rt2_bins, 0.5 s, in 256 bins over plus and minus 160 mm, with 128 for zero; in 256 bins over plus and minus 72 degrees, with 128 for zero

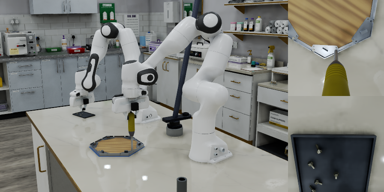R 352 -685 45, 0 0 -100, -94 -33 0, 9. L 352 138 201, 0 -2 -100, -100 -6 0, 34. Camera 1062 1658 707, -45 -86 -23, -89 46 -2

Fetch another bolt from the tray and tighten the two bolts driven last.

0 128 128 128 128 128 128 225 128 128 123 128 128 128 169
